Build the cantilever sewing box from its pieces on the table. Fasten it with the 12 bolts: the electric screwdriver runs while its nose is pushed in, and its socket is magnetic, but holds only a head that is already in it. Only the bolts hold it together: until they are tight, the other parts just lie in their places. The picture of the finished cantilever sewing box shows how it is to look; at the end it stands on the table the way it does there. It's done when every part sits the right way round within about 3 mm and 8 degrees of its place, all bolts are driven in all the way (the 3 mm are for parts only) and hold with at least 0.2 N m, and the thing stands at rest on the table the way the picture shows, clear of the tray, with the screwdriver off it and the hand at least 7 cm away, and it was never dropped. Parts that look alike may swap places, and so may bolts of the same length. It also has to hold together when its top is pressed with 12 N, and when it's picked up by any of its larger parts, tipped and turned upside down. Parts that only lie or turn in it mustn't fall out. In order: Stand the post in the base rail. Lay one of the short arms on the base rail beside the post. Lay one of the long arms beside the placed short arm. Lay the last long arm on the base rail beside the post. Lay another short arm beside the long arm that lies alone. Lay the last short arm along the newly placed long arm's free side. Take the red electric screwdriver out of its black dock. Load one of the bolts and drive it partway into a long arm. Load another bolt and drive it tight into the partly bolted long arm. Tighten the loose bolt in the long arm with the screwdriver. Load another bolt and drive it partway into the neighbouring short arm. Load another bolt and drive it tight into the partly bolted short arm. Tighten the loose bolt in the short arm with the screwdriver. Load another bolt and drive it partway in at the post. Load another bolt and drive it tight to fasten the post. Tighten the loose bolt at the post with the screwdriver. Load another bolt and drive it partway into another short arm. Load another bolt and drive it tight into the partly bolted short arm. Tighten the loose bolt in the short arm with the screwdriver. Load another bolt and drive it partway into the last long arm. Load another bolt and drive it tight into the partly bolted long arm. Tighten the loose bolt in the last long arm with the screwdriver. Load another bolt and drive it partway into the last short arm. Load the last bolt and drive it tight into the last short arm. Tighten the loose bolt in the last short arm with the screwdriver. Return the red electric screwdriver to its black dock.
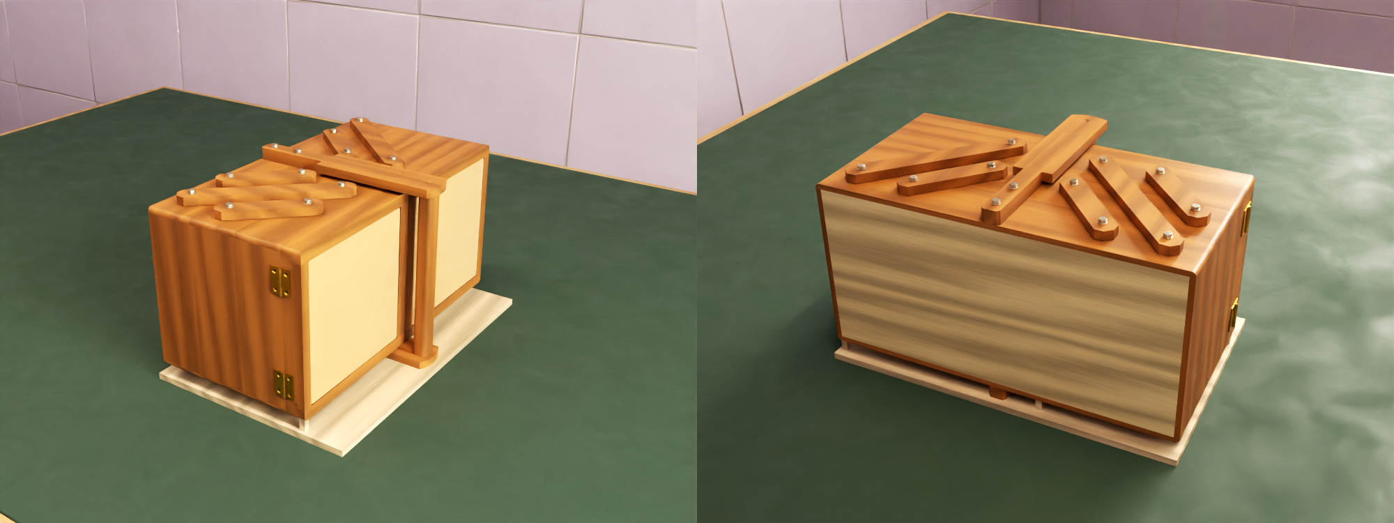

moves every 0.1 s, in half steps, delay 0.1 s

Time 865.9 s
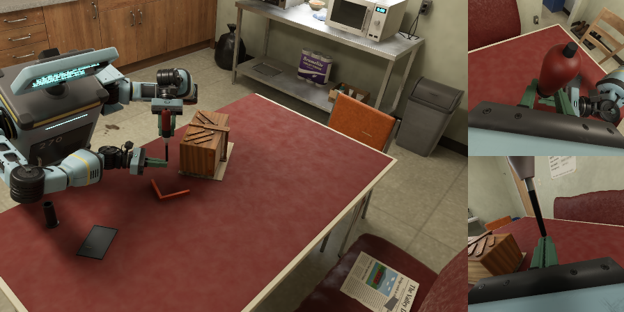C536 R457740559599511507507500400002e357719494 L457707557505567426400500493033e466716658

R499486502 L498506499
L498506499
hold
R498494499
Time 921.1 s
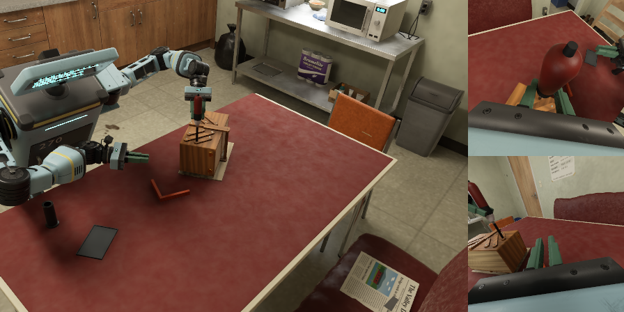C536 R440735558599510507507500400011e349715487 L481721613505567426400500493033e432701712

hold
hold
hold
hold
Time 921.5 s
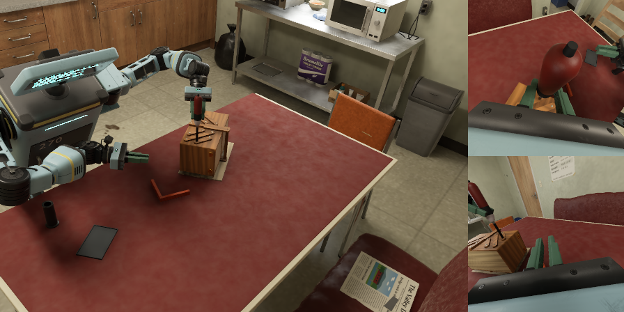C536 R440735558599510507507500400011e349715487 L481721613505567426400500493033e432701712

hold
hold
hold
hold
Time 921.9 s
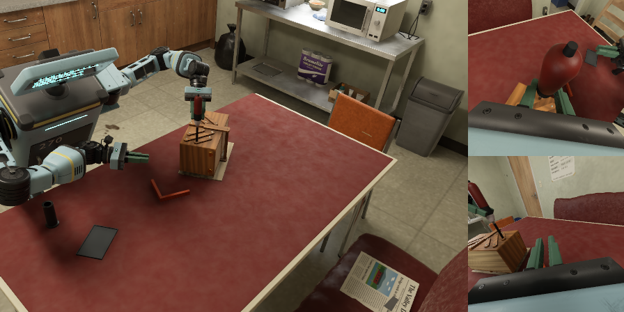C536 R440735558599510507507500400011e349715487 L481721613505567426400500493033e432701712

hold
hold
hold
hold
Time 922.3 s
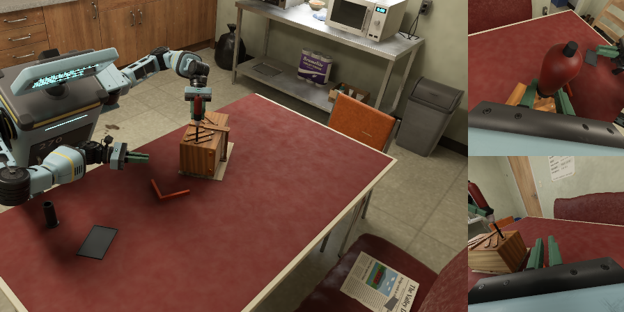C536 R440735558599510507507500400011e349715487 L481721613505567426400500493033e432701712

hold
hold
hold
hold
